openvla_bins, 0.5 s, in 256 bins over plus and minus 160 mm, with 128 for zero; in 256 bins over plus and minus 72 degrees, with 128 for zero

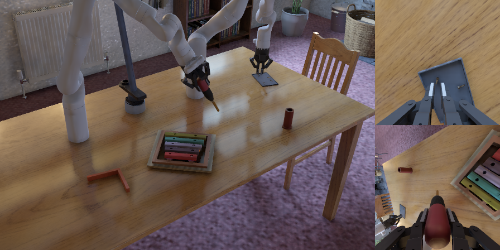R 60 -170 1807, 43 60 67, -77 63 -8, 35. L 405 -304 2442, -1 84 55, 100 4 -3, 12. Camera 1126, 2 -83 -55

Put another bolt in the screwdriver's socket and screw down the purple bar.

128 128 128 128 128 128 0 126 128 127 128 147 140 35
